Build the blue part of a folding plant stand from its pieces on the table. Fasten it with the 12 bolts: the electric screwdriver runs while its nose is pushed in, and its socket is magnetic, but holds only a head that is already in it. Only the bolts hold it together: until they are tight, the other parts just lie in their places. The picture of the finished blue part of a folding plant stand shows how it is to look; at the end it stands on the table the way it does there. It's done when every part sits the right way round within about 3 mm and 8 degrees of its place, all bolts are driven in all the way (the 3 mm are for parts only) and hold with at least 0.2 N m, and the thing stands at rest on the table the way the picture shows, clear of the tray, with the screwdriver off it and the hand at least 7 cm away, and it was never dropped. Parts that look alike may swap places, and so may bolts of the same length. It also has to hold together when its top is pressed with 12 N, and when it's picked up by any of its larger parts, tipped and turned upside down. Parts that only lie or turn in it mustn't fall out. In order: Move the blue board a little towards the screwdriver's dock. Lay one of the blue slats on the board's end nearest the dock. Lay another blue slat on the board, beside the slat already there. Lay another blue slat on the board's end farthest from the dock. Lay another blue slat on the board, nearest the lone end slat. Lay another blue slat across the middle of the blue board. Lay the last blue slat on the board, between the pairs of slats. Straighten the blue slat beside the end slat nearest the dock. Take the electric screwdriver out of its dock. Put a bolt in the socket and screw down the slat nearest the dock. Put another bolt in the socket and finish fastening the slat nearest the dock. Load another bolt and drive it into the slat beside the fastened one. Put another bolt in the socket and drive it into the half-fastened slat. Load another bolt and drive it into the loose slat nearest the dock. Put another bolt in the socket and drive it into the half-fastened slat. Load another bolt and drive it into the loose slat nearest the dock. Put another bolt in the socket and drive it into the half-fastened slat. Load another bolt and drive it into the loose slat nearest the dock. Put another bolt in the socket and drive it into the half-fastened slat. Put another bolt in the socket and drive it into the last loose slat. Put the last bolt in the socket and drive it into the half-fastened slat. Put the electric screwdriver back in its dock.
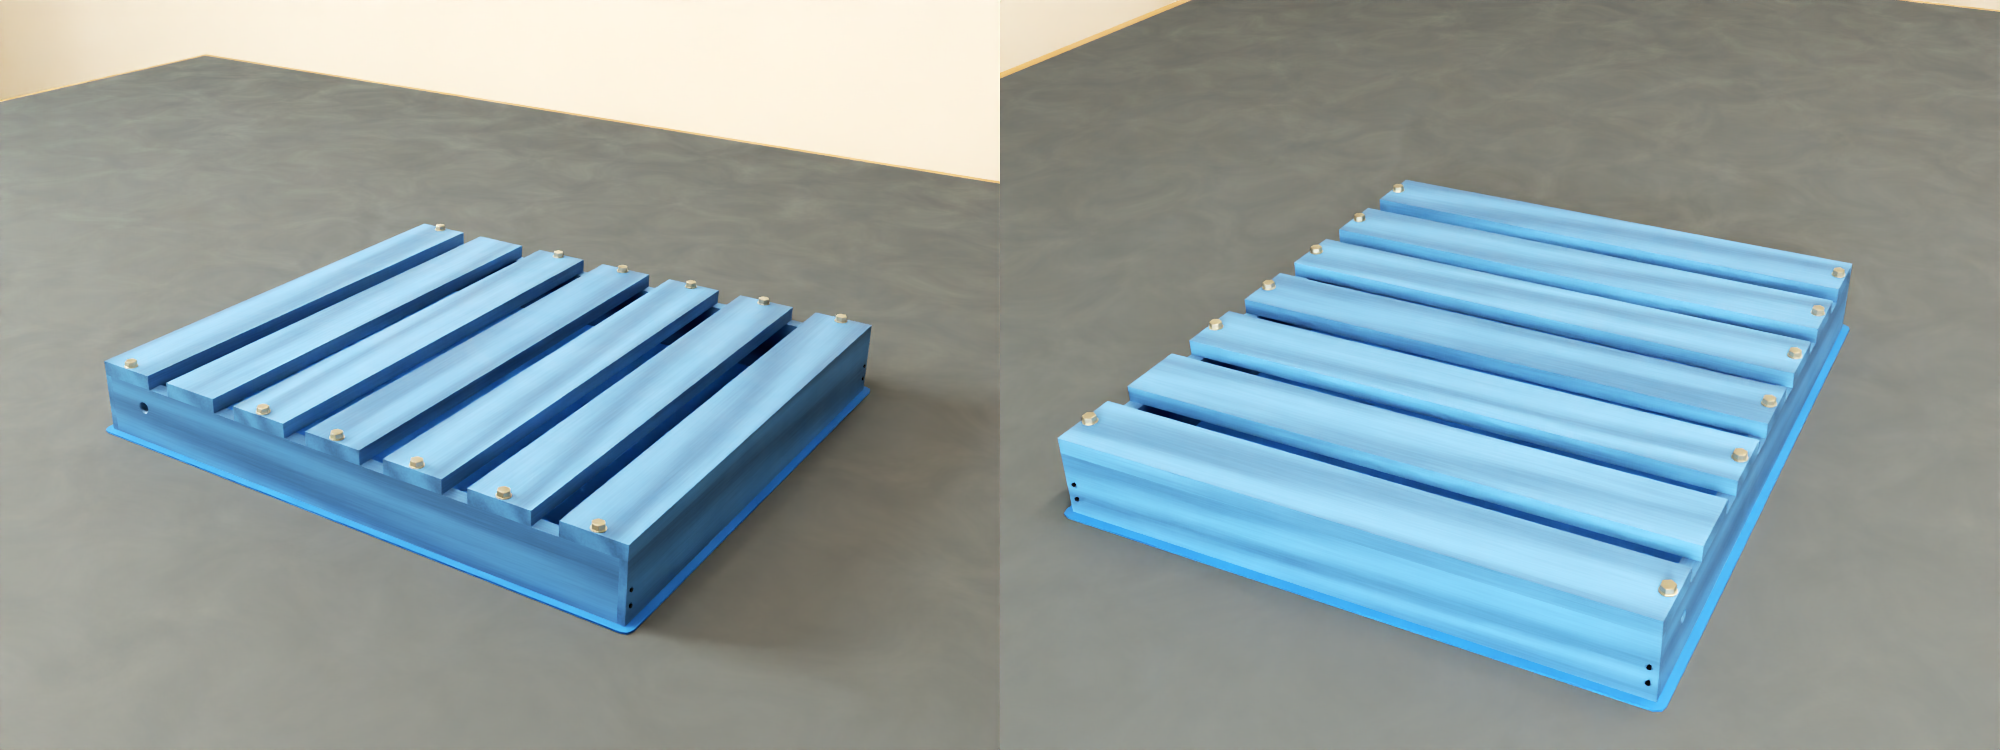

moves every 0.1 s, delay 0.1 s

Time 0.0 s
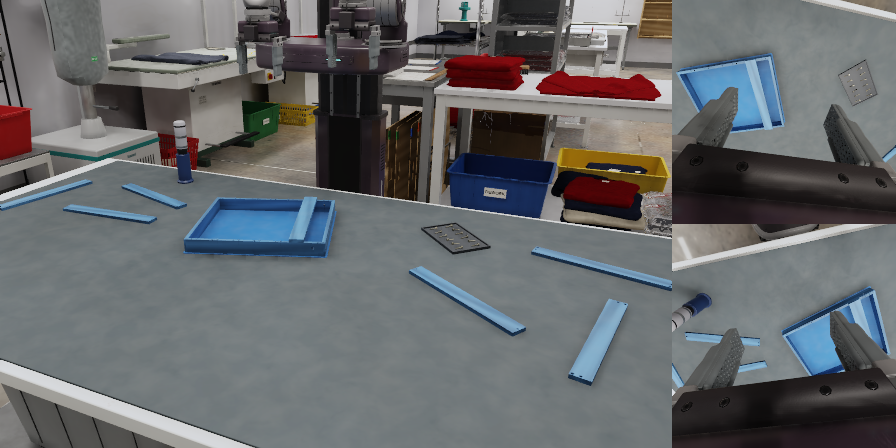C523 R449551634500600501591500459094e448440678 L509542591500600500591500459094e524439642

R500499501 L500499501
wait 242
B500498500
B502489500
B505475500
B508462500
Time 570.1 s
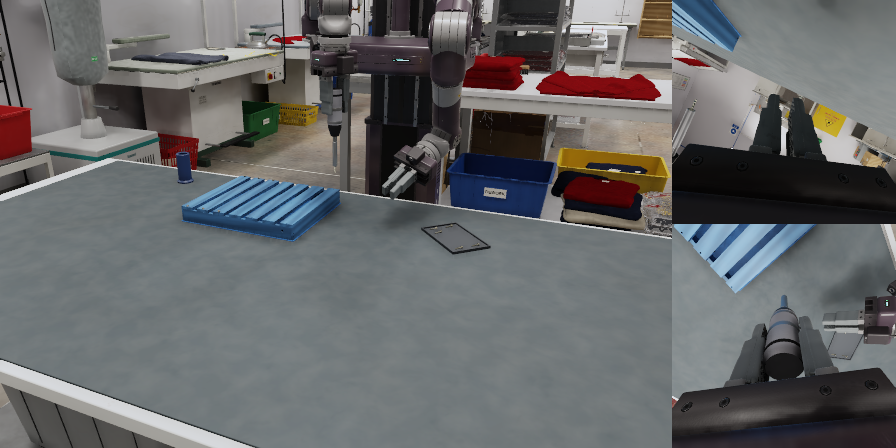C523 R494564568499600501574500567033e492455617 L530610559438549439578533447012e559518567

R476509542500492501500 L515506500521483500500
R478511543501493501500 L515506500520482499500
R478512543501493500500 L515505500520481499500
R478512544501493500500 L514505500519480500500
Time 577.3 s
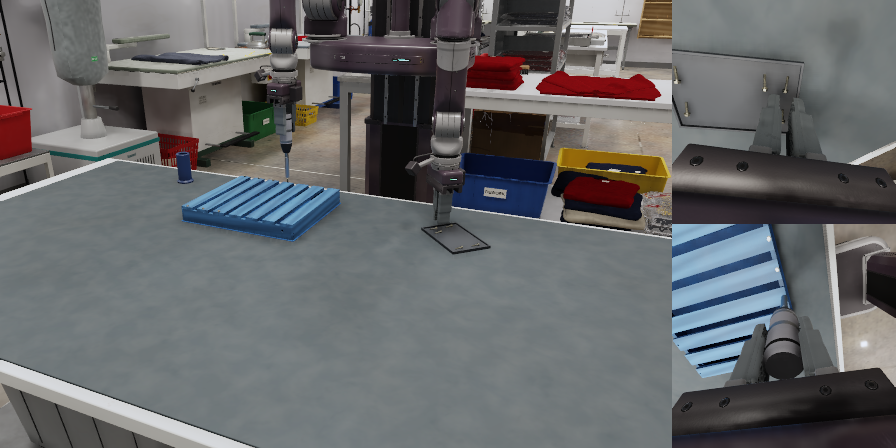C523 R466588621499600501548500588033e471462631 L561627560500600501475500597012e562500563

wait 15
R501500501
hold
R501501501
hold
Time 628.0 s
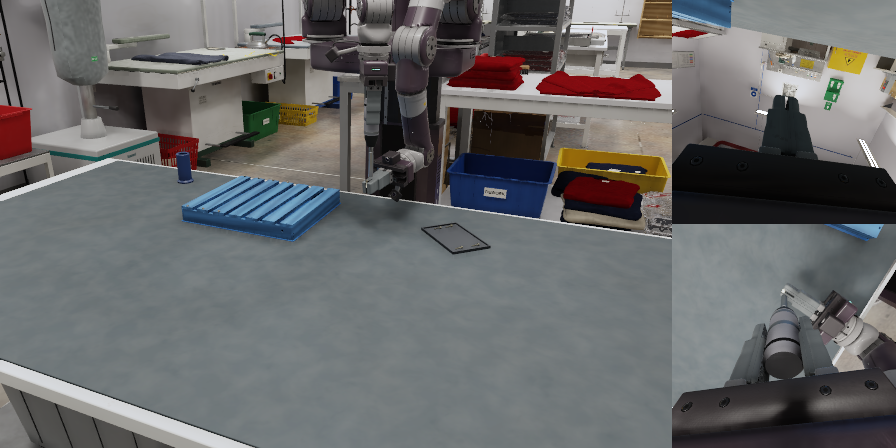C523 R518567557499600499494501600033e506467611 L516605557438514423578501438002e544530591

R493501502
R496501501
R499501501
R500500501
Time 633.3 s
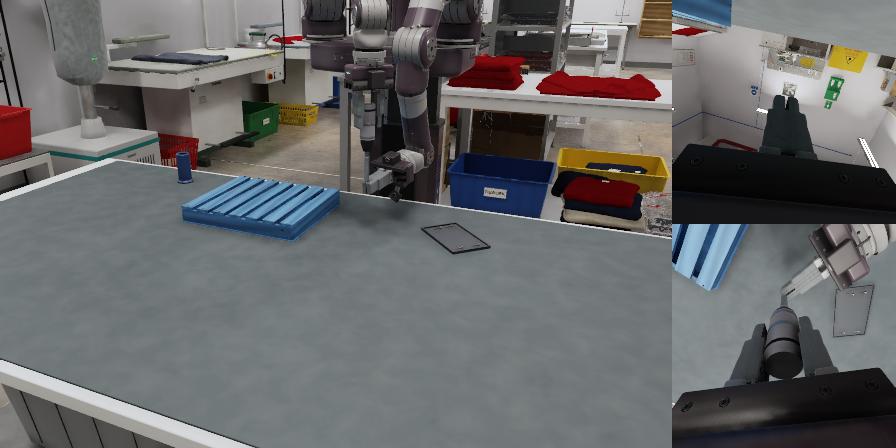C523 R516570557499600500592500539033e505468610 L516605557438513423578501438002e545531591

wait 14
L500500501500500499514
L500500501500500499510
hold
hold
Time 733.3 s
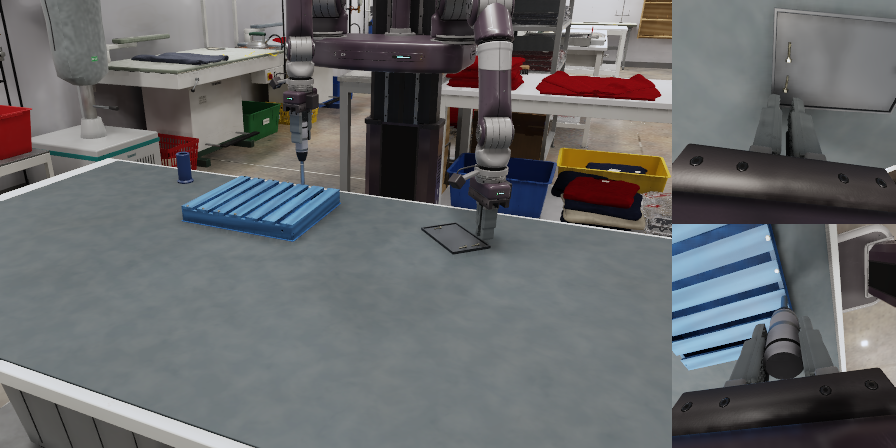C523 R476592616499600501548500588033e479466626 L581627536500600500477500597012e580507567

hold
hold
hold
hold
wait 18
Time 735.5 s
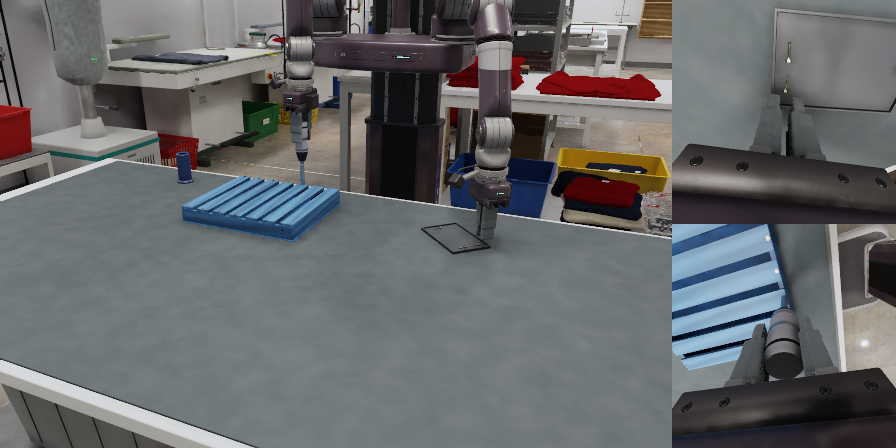C523 R476592616499600501548500588033e479466626 L581627536500600500477500597012e580507567

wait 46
R499501501 L498499500
R499500501 L496499500500499500500
R499497501 L492500499500498500500
R499494501 L488500497499497500500
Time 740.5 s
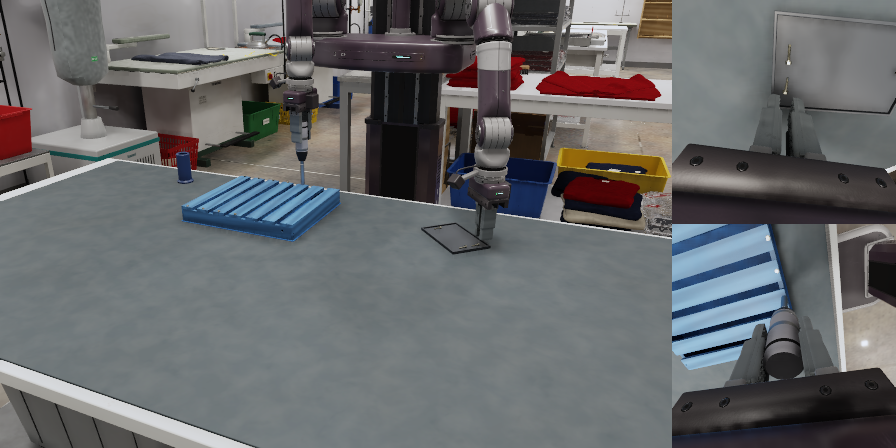C523 R476592616499600501548500588033e479465626 L580627536500600500476500597012e579508567

R500491500 L486500496499497500500
R501485498 L485500496500497500500
R503482492 L485501497500497500500
R505482486 L485501497500497500500
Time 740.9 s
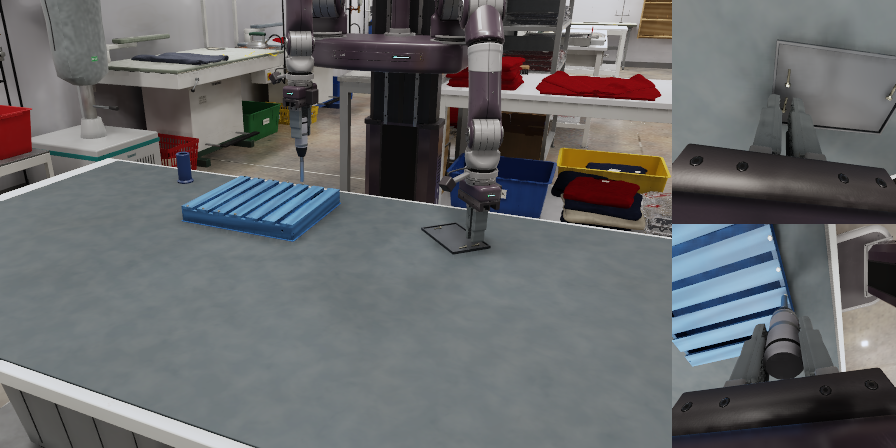C523 R476587615498600501548500588033e480460625 L573628534500600500472500596012e574509567

R508482478 L487501495499497500500
R511484471 L490503497499497500500
R513486467 L493503499
R514486465 L496503500
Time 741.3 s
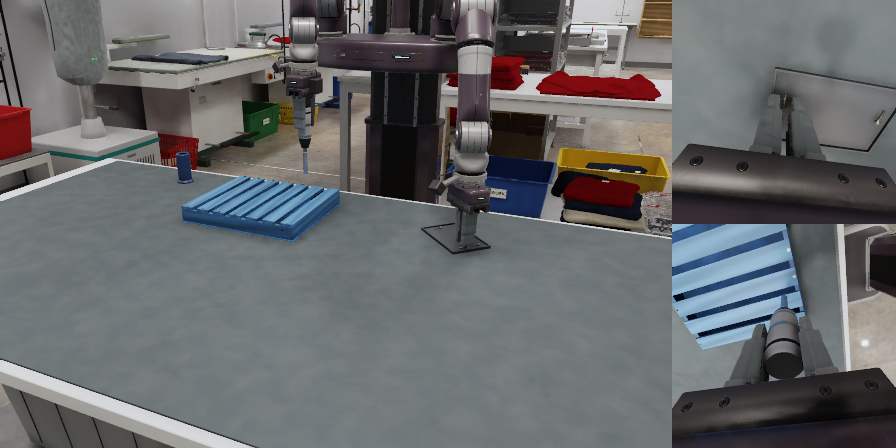C523 R480579604498600502548499588033e484454619 L568629532501600500467501594012e571511567

R514486464 L499503502
R513486463499500499500 L500502503
R512486463 L499500503
R513485463 L498500504
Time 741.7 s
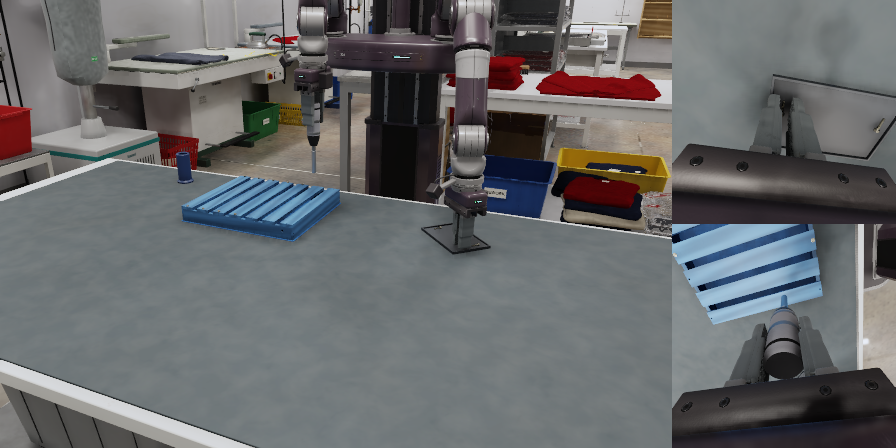C523 R486574587499600502548499588033e489454617 L568631532501600499467501594012e571512567

R513485464 L498499506
R513485465 L498499507
R511486469 L498499507
R509489475 L498499505
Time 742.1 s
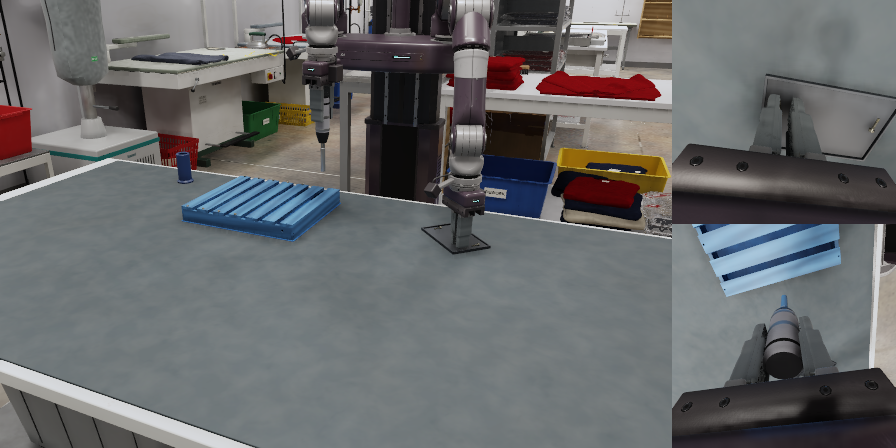C523 R492568571499600502548499588033e493456614 L567631534501600499467501594012e570511568

R507492482
R504494489 L499498501
R502495495 L500497501
L501495501
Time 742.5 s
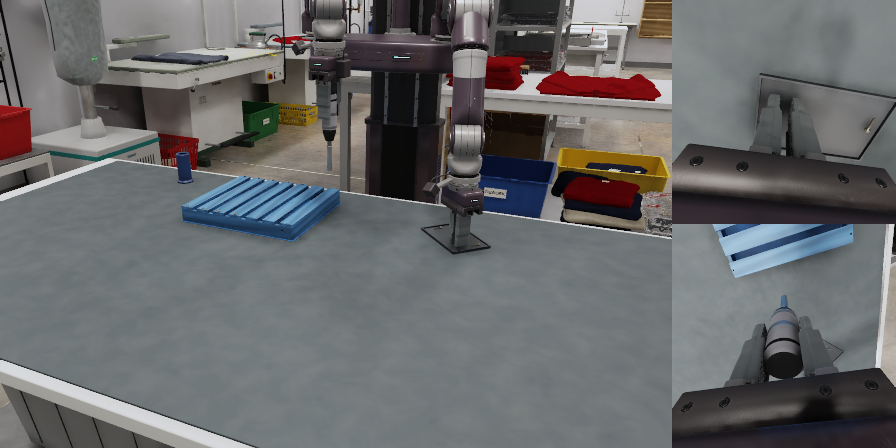C523 R495565563499600501548499588033e494458612 L567631535501600499467501594012e570511568

R499499501499500500500 L503495501
L506495503
L509495504
R500498502 L511496505
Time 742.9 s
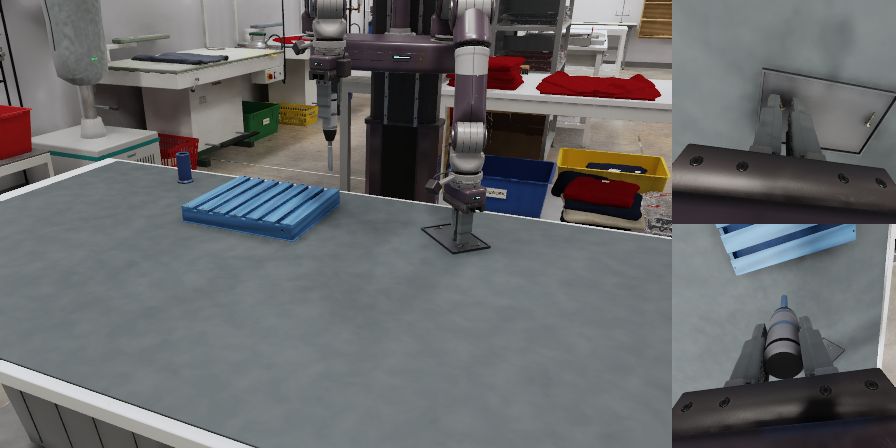C523 R495565563499600500548500588033e494458612 L569629535500600499467501594012e572509568

L510497505
L507496504
L504497503
hold
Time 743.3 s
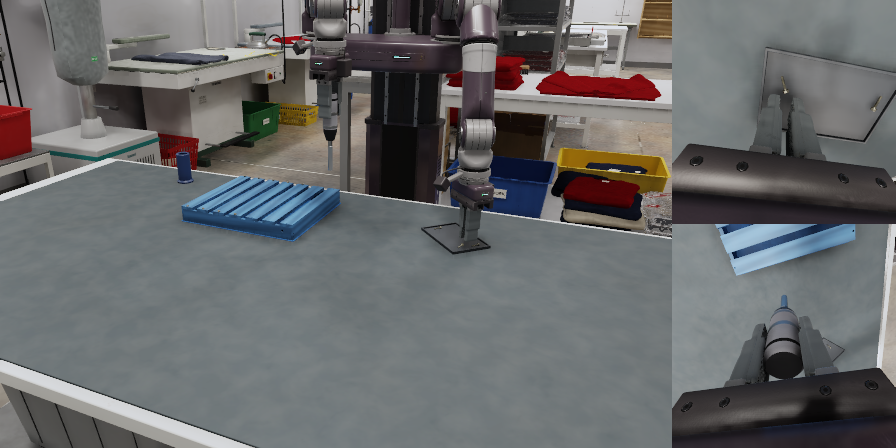C523 R495565563499600500548500588033e494458612 L573628537500600499467501594012e574507568

hold
hold
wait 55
L499499501500499500503
L497499500500498500500
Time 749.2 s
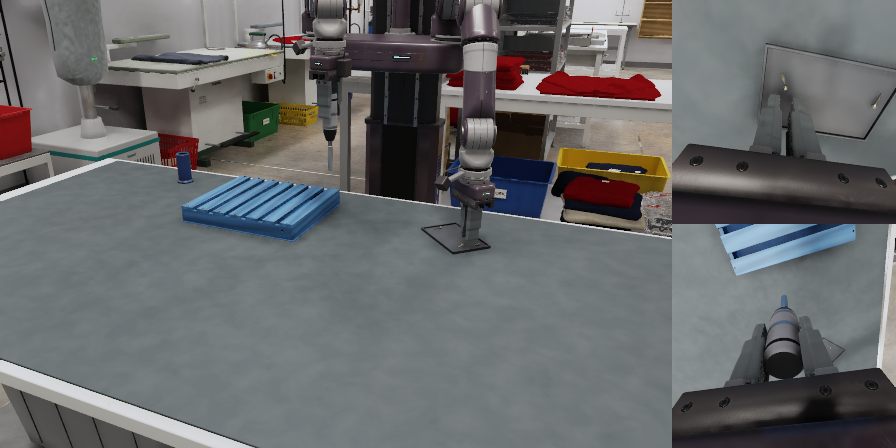C523 R495565563499600500548500588033e494458612 L573628537501600499467501594012e574507568

L494500498500498500496
L491501496500497500500
L488501494500495500500
L487502494500494500500
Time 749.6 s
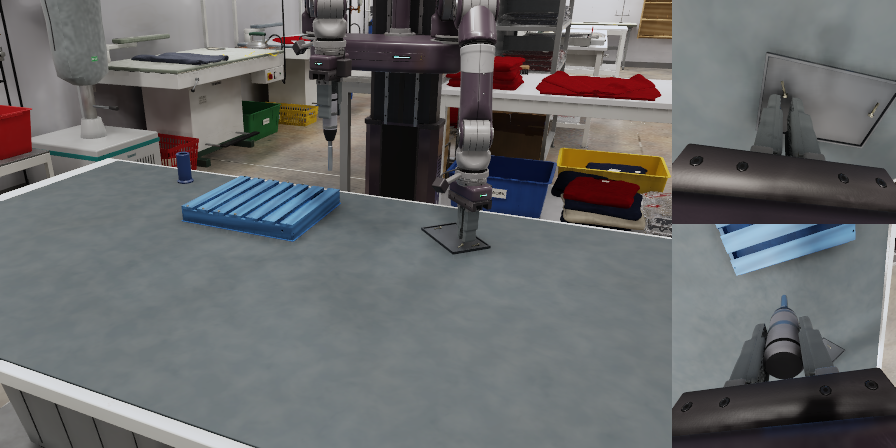C523 R495565563499600500548500588033e494458612 L570628535501600500463500593010e571509567

L489503495499495500500
L492504497499497500500
L495503498
L498503500
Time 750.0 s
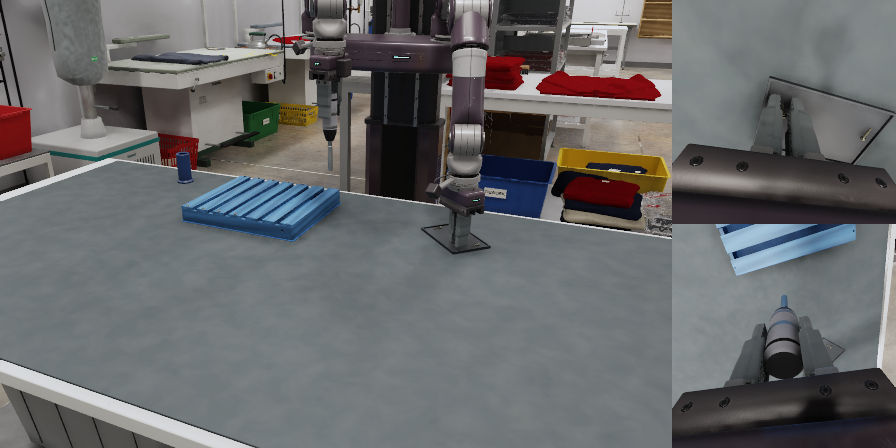C523 R495565563499600500548500588033e494458612 L565631533501600500457501590010e569513567

L499502501
L500501501
hold
hold
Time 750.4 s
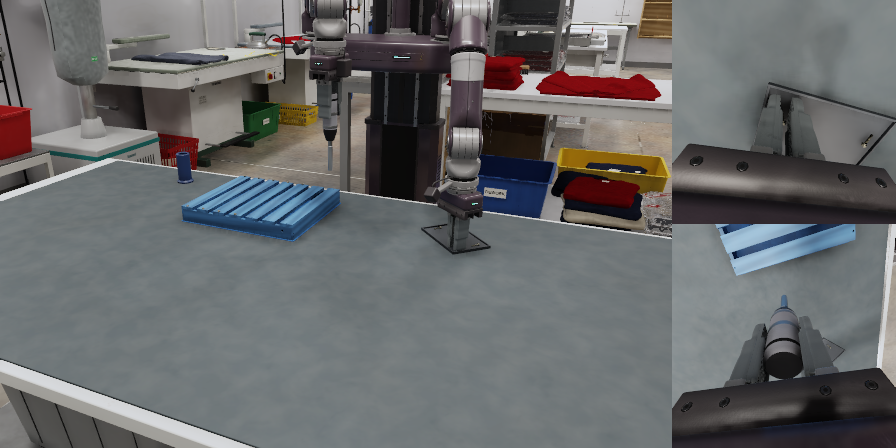C523 R495565563499600500548500588033e494458612 L565632532501600500457501590010e569514567

hold
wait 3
L499499501500500500489
hold
hold
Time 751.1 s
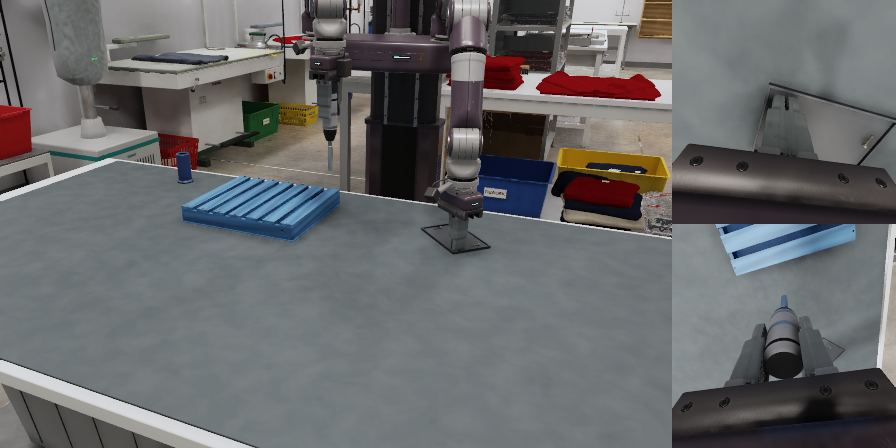C523 R495565563499600500548500588033e494458612 L565632532501600500457501590002e569514567

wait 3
L500498501
L500495501
L500491502
L500487502
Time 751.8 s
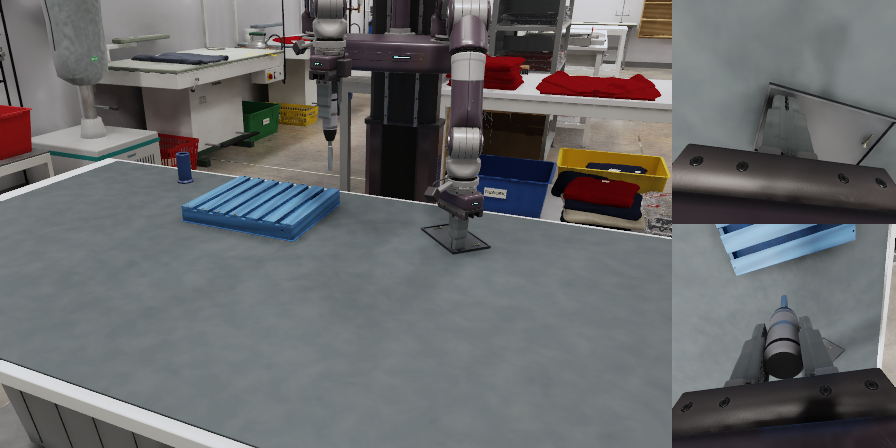C523 R495565563499600500548500588033e494458612 L565631532500600499457501590002e569512567

L499486501
L499489501
L500493502
hold
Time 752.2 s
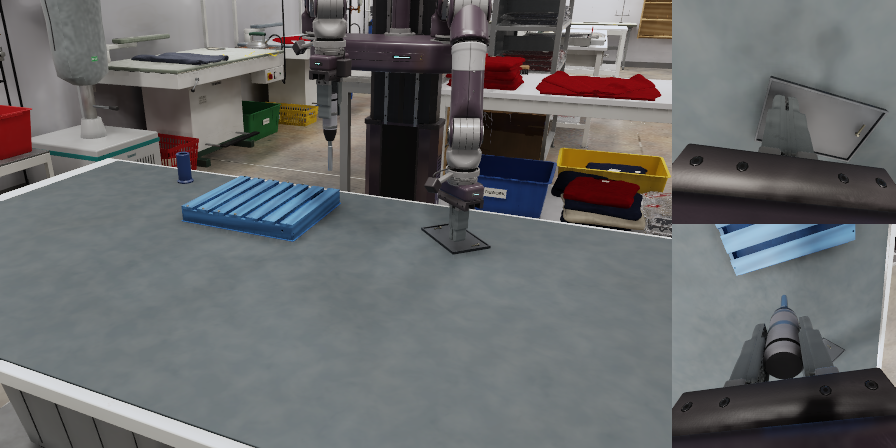C523 R495565563499600500548500588033e494458612 L565626532501600499457501590002e569508567

hold
hold
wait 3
L499498501499501500500
L497498502498503500500
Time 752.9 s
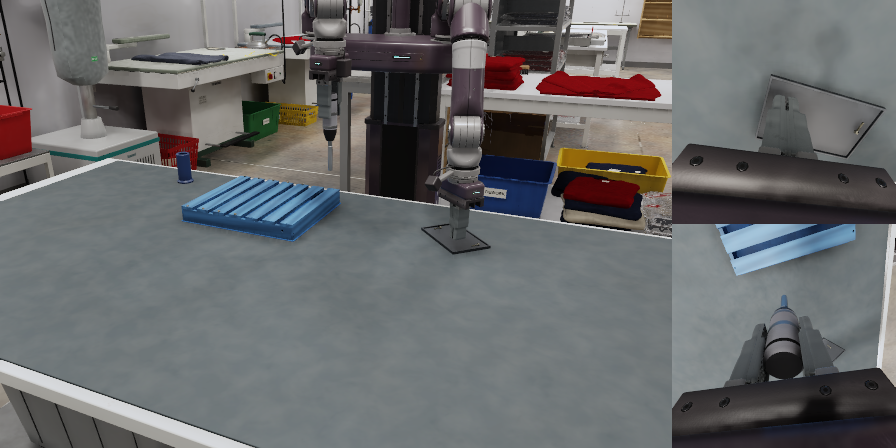C523 R495565563499600500548500588033e494458612 L565626532500600499458501591002e569507567

L495498503497506500500
L494496504495510501500
L491495505492514501500
L488495506490518500500
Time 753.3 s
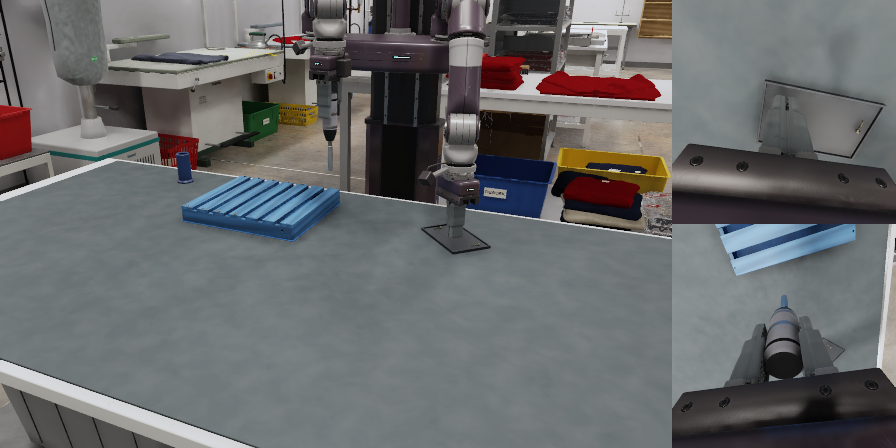C523 R495565563499600500548500588033e494458612 L562625534499600491472508596002e567504569

L487495506489521499500
L486494506488522499500e495497519
L485494507487522499500e498506536
Re499499497 L486494507487521498500e501512546
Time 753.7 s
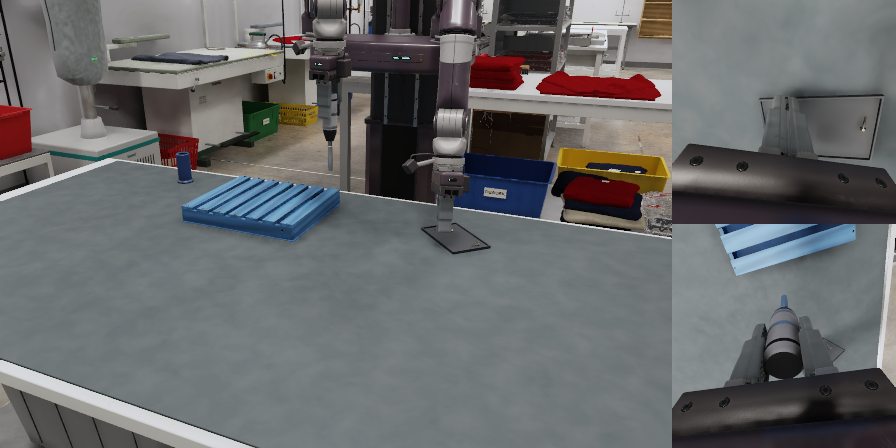C523 R495565563499600500548500588033e494459613 L556623535495596474505527596002e565503579

L487495508489519498500
L489496507491515498500e502511532
Re499502498 L491499507493512498500e501510524
L493497506493511498500e498501510
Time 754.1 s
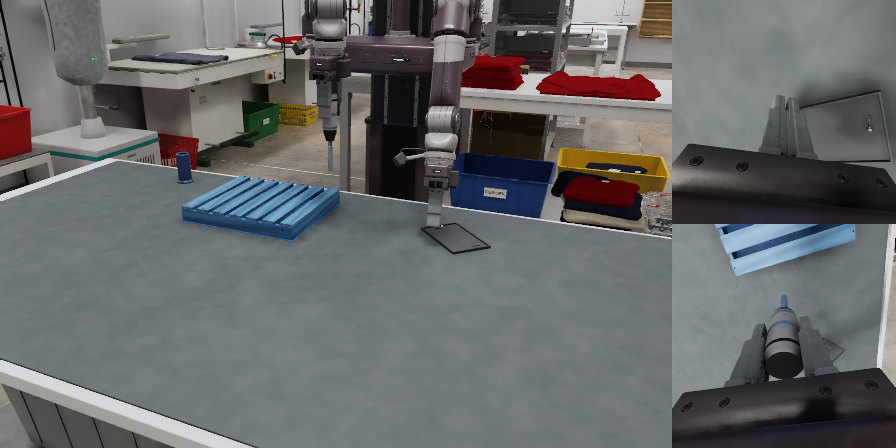C523 R495565563499600501548500588033e494458612 L551621538490592462529539587002e566507593

L492497506492512497500
L489497508489516496500e493497500
Re499502501 L486494508486519495500e492495497
L485494508485520495500e491498497
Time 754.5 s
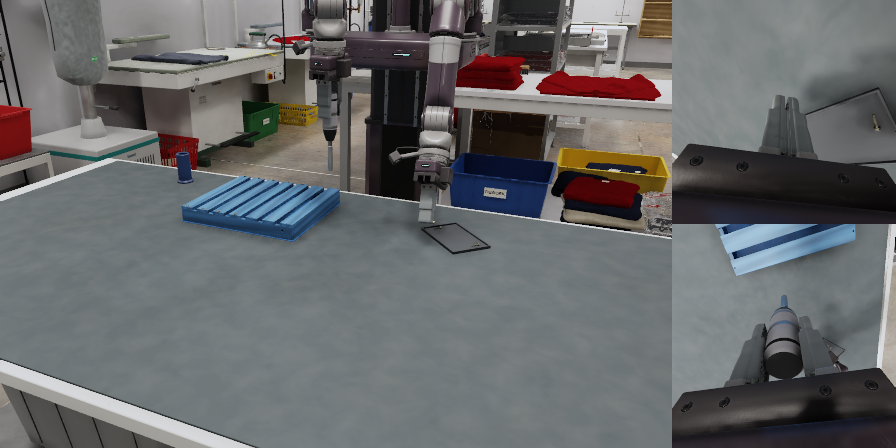C523 R495565563499600500548500588033e494457611 L547619540484585450551550570002e563505594

L485494509485520494500e492500498
L485492507485520494500e492501497
Re499504501 L486494508485519494500e492505497
L486494508484518494500e491507496
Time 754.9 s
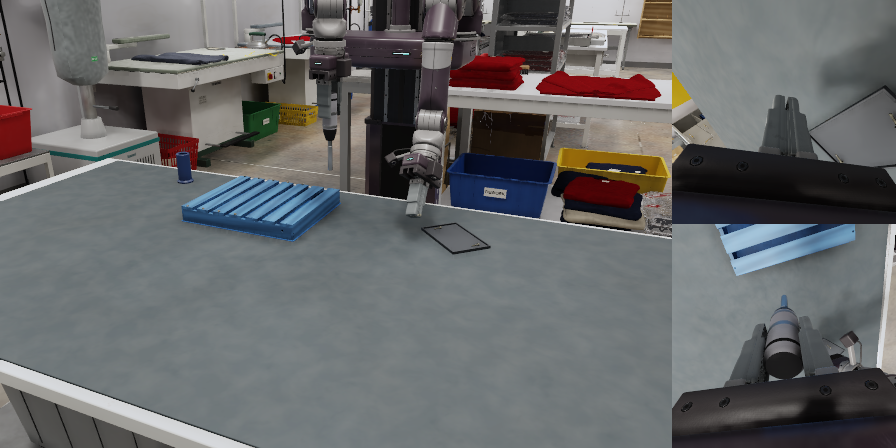C523 R495565563499600500548500588033e494458612 L540617543475574438573557539002e560506593

L485493509483518494500e490509496
L484492508483517493500e490510496
R500498501500499500500 L484493509482517492500e490513498
R500497501500496500500 L484493509481517492500
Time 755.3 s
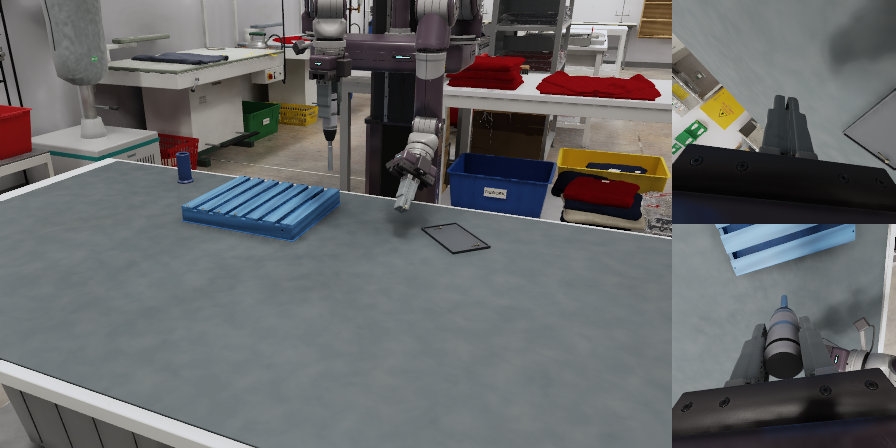C523 R495565563499600500547500588033e494458612 L533613547465560428585553502002e555510592

R501496501500493500500 L483492510481516492500
R503495501500489500500 L483492511480516493500
R508495499499485500500 L484492511479515492500e493520502
R516496497499482500500e509500497 L484491510478514492500
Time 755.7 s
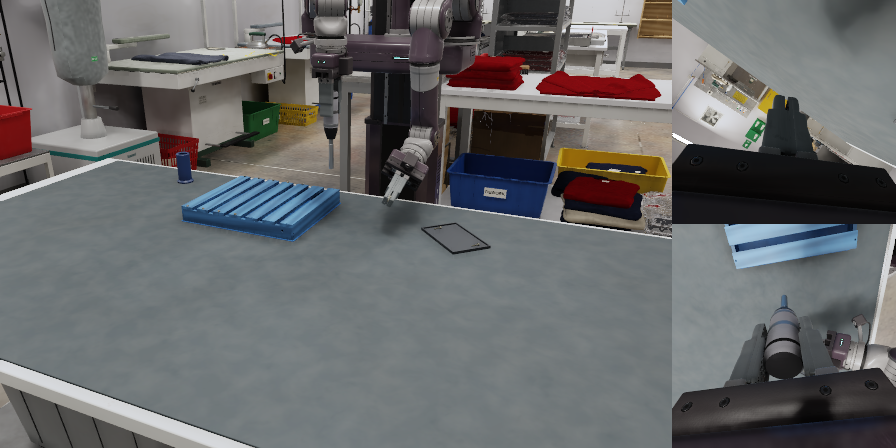C523 R497563563499600500532501595033e495458613 L526610551453542422587537467002e552517594

R524497495500481500500 L484492510479513493500
R532498492500482500500 L484492510479512493500
R535502492500484500500 L486493510481510493500
R532503493499487500500 L488493509484508495500
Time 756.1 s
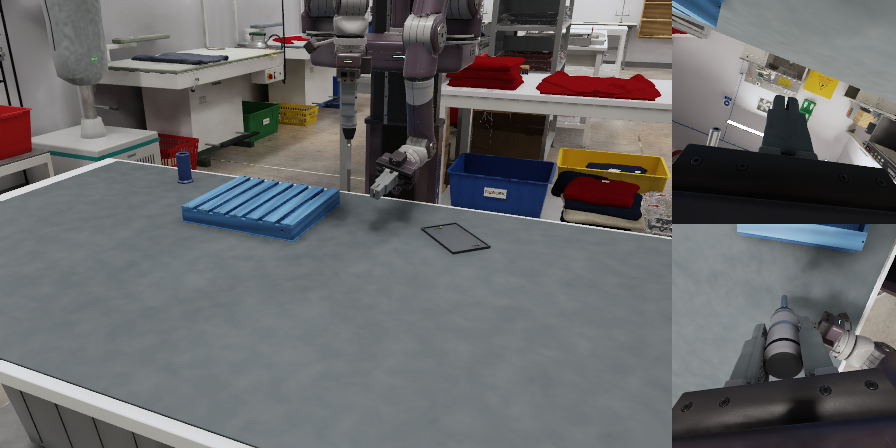C523 R510564559498600500505500600033e502460611 L519607555442523422582513444002e551525598

R526504495499491499500 L491495507488506496500
R518505497500494499500 L494497505492503497500
R510504498500497500500 L497498503495502499500
R504502500
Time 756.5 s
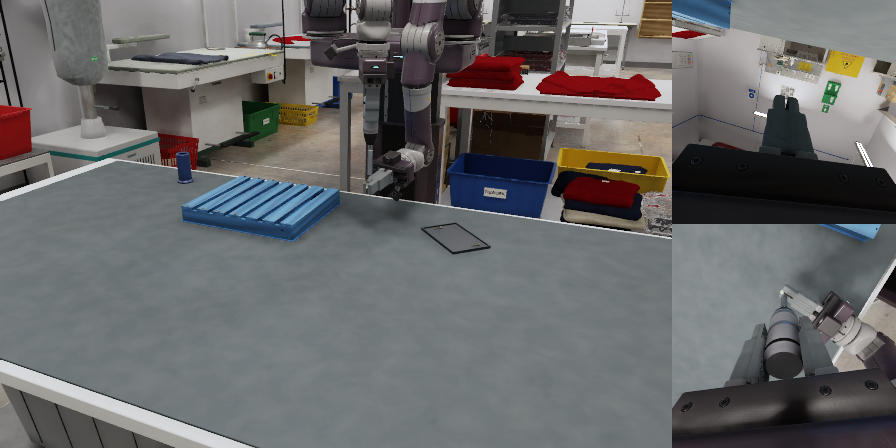C523 R519566557499600500494500600033e507464609 L516605557438514423578501438002e550529599

R500500501
hold
hold
hold
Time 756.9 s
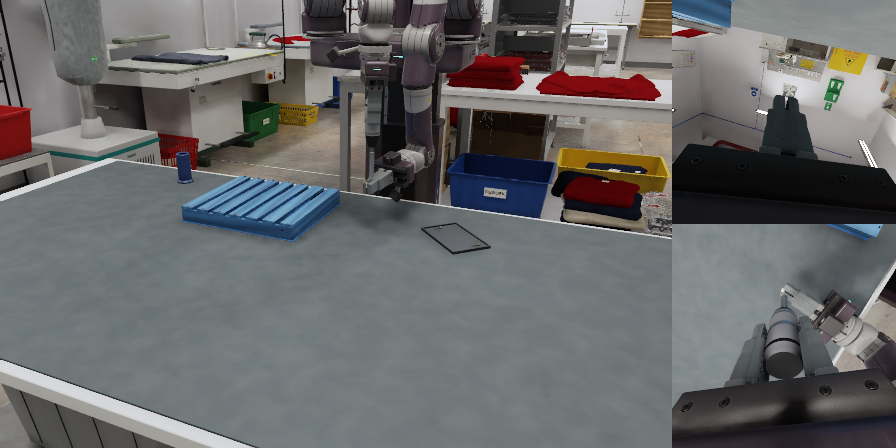C523 R519567557499600500495500600033e507465609 L516605557438514423578501438002e551529599

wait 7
R498500501
R496501501
R494501501
R494502501
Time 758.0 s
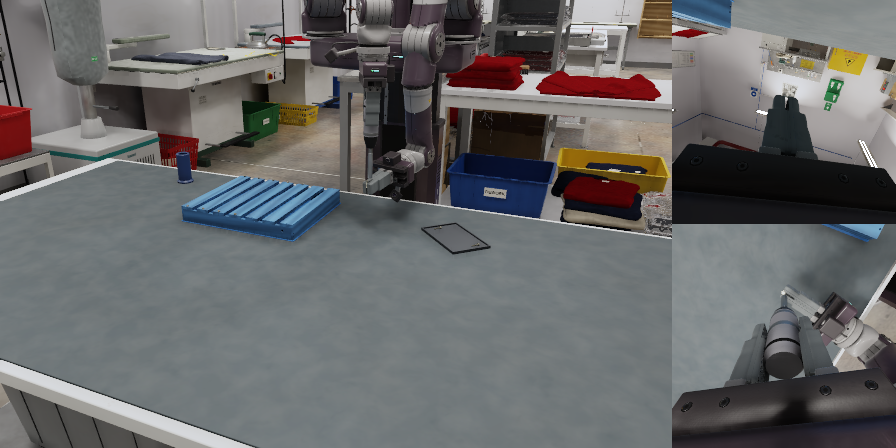C523 R517568557499600500495500600033e506465609 L516605557438514423578501438002e551529599

R496502501
R499501501
R500500501
R500500502
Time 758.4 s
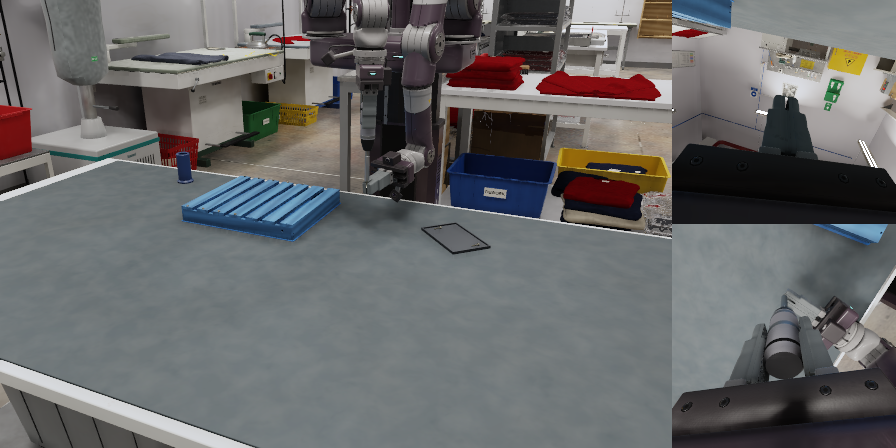C523 R516569557499600500495500600033e506466608 L516605557438514423578501438002e551529599

hold
hold
R500499501500499500500 L499498501
hold
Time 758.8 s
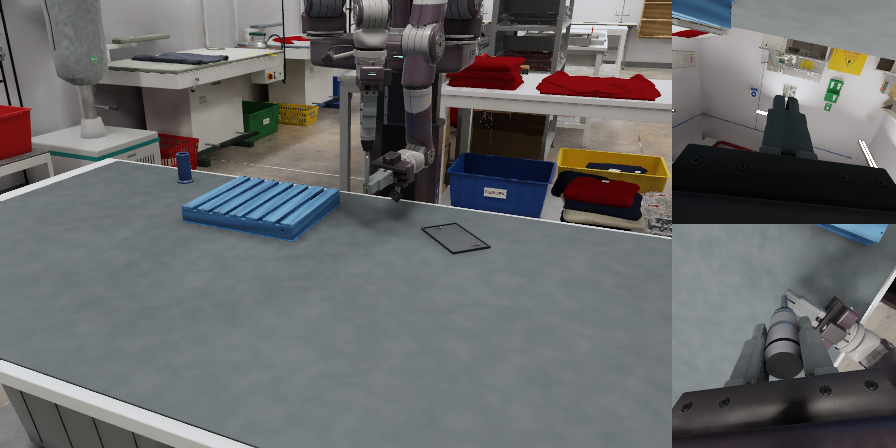C523 R516569557498600500494500600033e506466608 L516605557438515423578501438002e551529599

hold
L500498501499500500500
hold
R500499501499501499500
R500499502499509499500
R500499502500517499500
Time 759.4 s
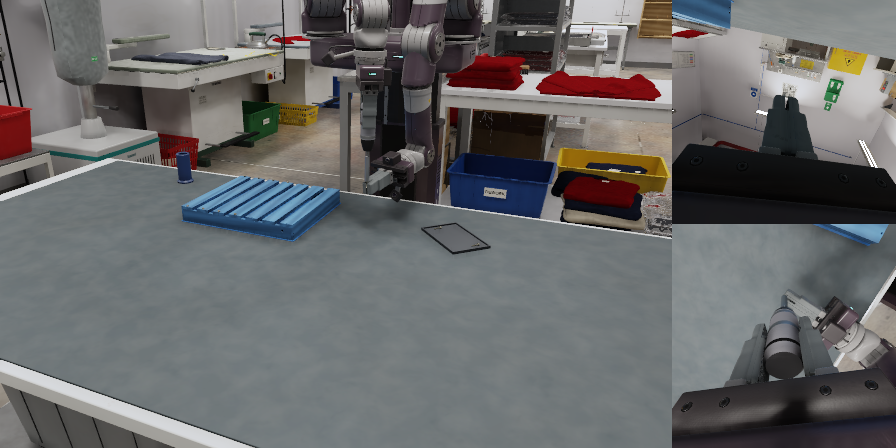C523 R516569557499600499500501600033e506466608 L516605557438514423578501438002e551529599

R500499501500520500500
R500500501500521500500
R500500502500522499500
R500499502499521499500
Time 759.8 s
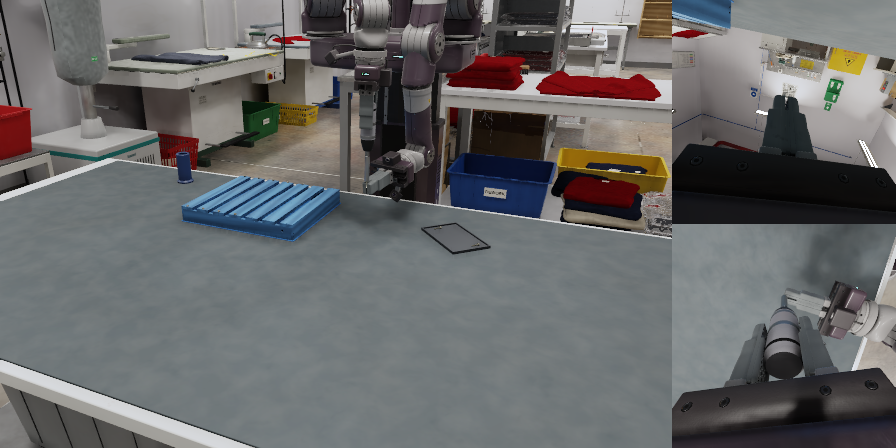C523 R516569557499600500532500595033e506466608 L516605557438514423578501438001e551529599

R500499502499521500500
R500499501500521500500
R500499501500521499500
R500499501500521499500
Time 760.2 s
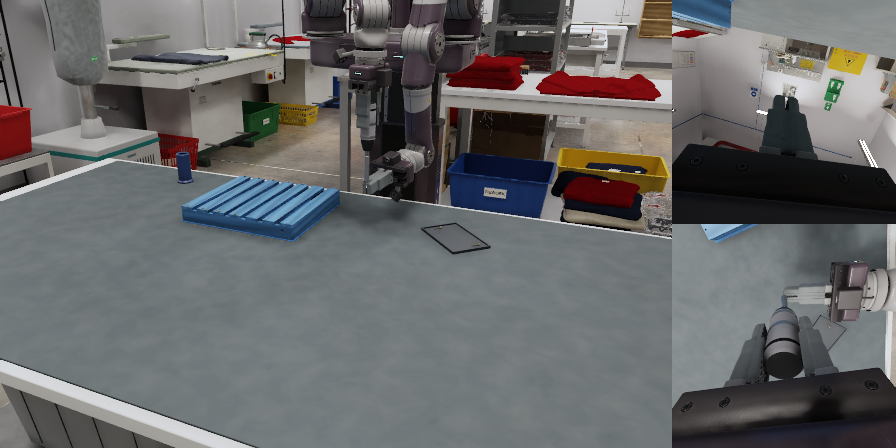C523 R516569557499600500561501579033e506466608 L516605557438514423578501438001e551529599

R500499502500521500500
R500499502500521500500
R499499502499521499500
R499499502500521499500
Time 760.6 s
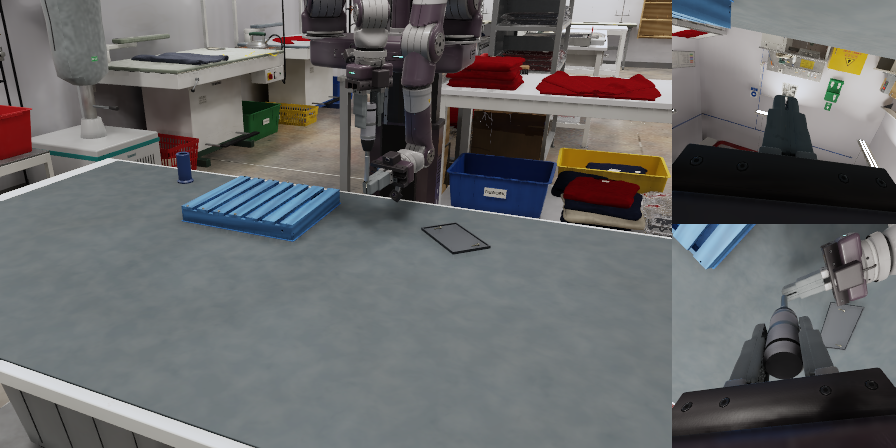C523 R516569557499600500583501555033e506466608 L516605557438514423578501438001e551529599

R500499501500521500500
R500499501500519500500
R500499501500508500500
R500499501500495500500
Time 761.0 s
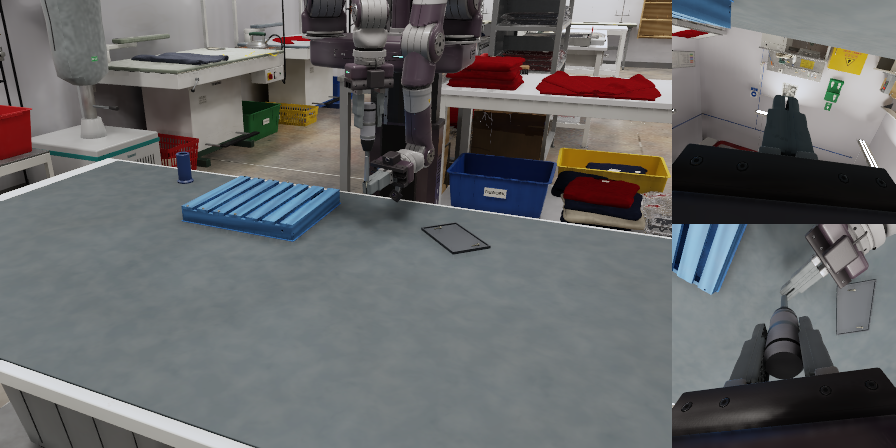C523 R516569557499600501594500533033e506466608 L516605557438514423578501438002e551529599

R500499502500493500500
hold
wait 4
R499498501
hold
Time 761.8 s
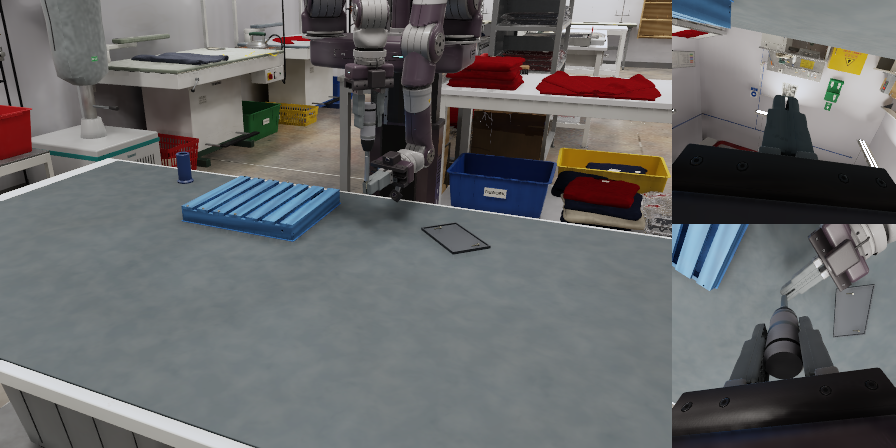C523 R516569557499600501592501539033e506466608 L516605557438514423578501438002e551529599

R500498501
hold
R500498501500493500500
R500498501500484500500
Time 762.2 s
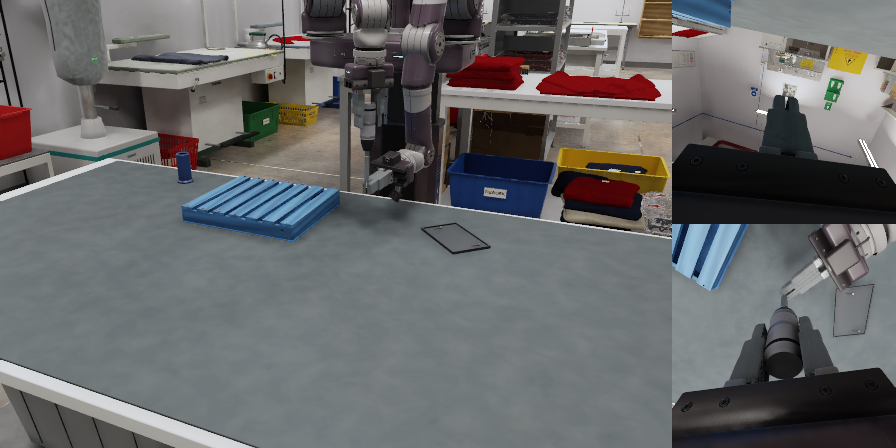C523 R516569557499600501591500540033e506466608 L516605557438514423578501438002e551529599

R499498501499480500500
R500498501499479500500
R500498501500479500500
R500498501500479500500
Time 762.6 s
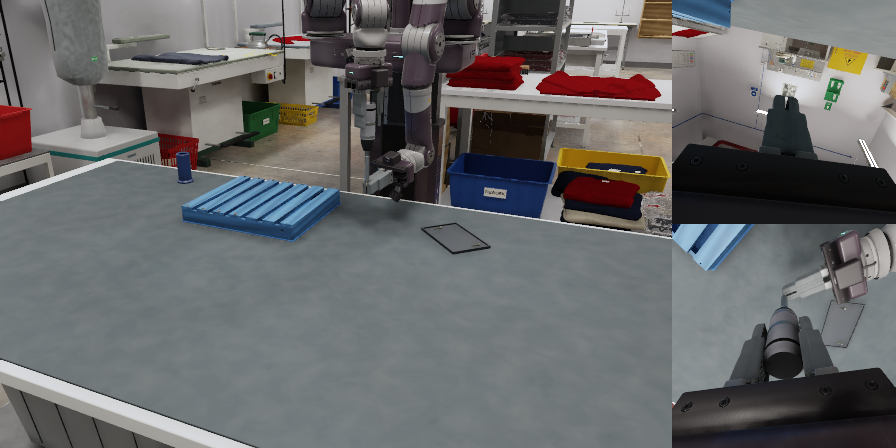C523 R516569557499600500575501566033e506466608 L516605557438514423578501438002e551529599

R500498502499489500500
R500498502499503500500
R500498501500507500500
hold
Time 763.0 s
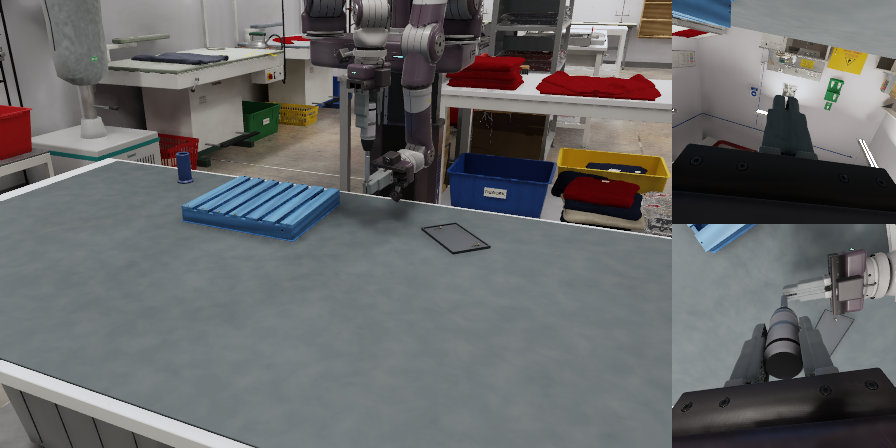C523 R516569557499600500568501573033e506466608 L516605557438514423578501438002e551529599

R499498501500501500500
hold
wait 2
R500499502
hold
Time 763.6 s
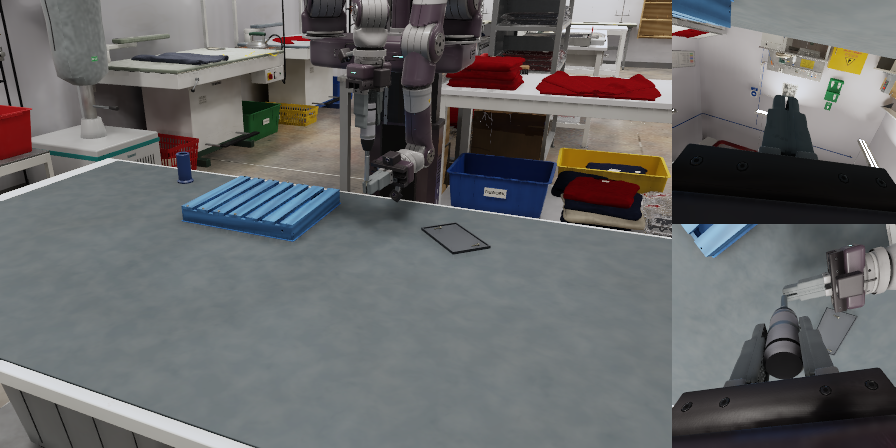C523 R516569557499600500569501572033e506466608 L516605557438514423578501438002e551529599

R499499502
R498499501
hold
R499499499
